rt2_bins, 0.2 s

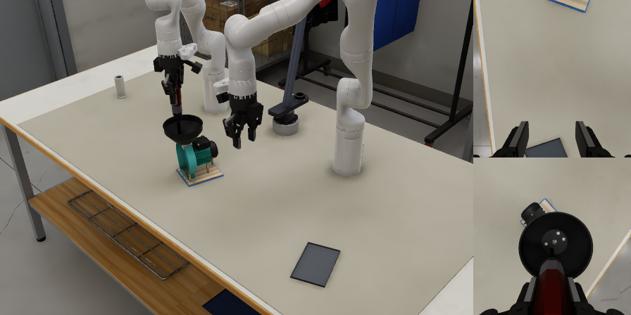R 460 -57 304, 0 2 -100, 87 50 1, 30. L 472 260 280, 0 1 -100, -100 0 0, 51. Camera 1416 1238 1095, -57 -61 -54, -71 70 -4

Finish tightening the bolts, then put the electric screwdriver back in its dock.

0 128 128 128 128 128 128 198 128 128 128 128 128 128 104
